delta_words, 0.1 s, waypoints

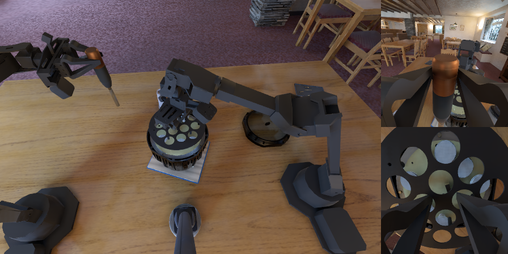R -42 450 338, -3 100 1, 52 0 85, 34. L -234 254 394, 99 7 13, 13 0 -99, 30. Head -6 54. Camera 659, 0 81 59, 100 0 0

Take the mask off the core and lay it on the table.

R right 6 down 2 away 6 cw 3 close 1 L right 1 tipaway 0 close 5 E503500
